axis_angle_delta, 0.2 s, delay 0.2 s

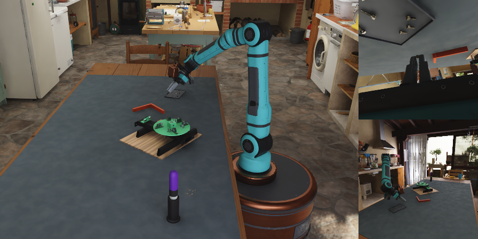R 574 -303 57, 58 45 -67, -62 79 -1, 6. Base. Camera 379 1782 846, 6 -90 -43, -100 -7 1

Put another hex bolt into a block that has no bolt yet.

position: -1.4 9.8 3.8; rotation: -0.69 0.69 0.22 15.4; gripper: 0.0
base: 0.0 0.0 0.0
